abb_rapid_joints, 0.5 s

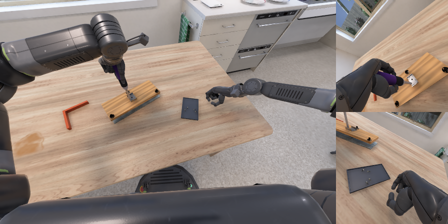R joints 97 66 -119 98 115 -25 -12, 482 -270 35, -13 28 -95, 87 49 2, 2, tips 17 35 106, 18 59 107, 6 43 74, -10 40 66, -22 39 60. L joints 101 36 -87 107 62 -105 94, 510 175 212, -9 7 -99, -86 -51 4, 23, tips 15 -27 124, 24 -65 125, 6 -64 125, -10 -43 56, -22 -42 51. Torso joints 241. Base. Head -3 53. Camera 109 -5 555, 53 -3 -85, -6 -100 0
T_ROB_R: MoveAbsJ [96.8,65.9,-118.9,98.1,115.1,-25.3,-12.2], vmax, fine, tool0;
T_ROB_R: g_MoveTo 1.6;
T_ROB_R: Set_thumb [17.5,34.5,106.4];
T_ROB_R: Set_index [18.3,59.0,107.4];
T_ROB_R: Set_middle [6.1,43.3,74.3];
T_ROB_R: Set_ring [-9.6,40.4,66.4];
T_ROB_R: Set_little [-21.6,39.4,59.9];
T_ROB_L: MoveAbsJ [100.7,36.3,-87.1,106.7,62.2,-104.6,93.6], vmax, fine, tool0;
T_ROB_L: g_MoveTo 22.8;
T_ROB_L: Set_thumb [14.7,-26.6,124.1];
T_ROB_L: Set_index [23.9,-64.8,125.0];
T_ROB_L: Set_middle [6.0,-64.1,125.0];
T_ROB_L: Set_ring [-10.3,-42.9,55.9];
T_ROB_L: Set_little [-21.7,-41.9,51.0];
Set_torso [241.2];
Set_base [0.0,0.0,0.0];
Set_head [-3.4,52.8];

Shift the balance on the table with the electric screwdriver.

T_ROB_R: g_MoveTo 1.2;
T_ROB_R: Set_thumb [17.5,34.6,106.4];
T_ROB_R: Set_index [18.1,59.1,107.3];
T_ROB_R: Set_middle [6.1,43.2,74.3];
T_ROB_R: Set_ring [-9.7,40.2,65.7];
T_ROB_R: Set_little [-21.5,39.4,59.5];
T_ROB_L: MoveAbsJ [100.8,36.3,-87.0,106.7,62.3,-104.7,93.5], vmax, fine, tool0;
T_ROB_L: g_MoveTo 7.9;
T_ROB_L: Set_thumb [17.3,-49.8,116.9];
T_ROB_L: Set_index [21.2,-48.0,119.0];
T_ROB_L: Set_middle [6.7,-58.7,122.7];
T_ROB_L: Set_ring [-10.3,-43.0,55.5];
T_ROB_L: Set_little [-21.3,-41.9,51.2];
